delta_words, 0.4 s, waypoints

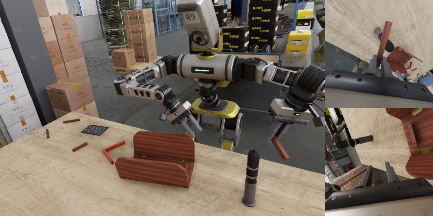R 91 496 785, 58 74 -35, -64 68 37, 36. L 319 416 595, -30 94 18, -95 -29 -8, 13. Base. Camera 1462, -4 43 90, 100 10 0

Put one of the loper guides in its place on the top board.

R right 2 away 2 tipnear 1 tipright 3 L left 87 down 2 away 106 cw 14 tipleft 13 close 13 B500500500
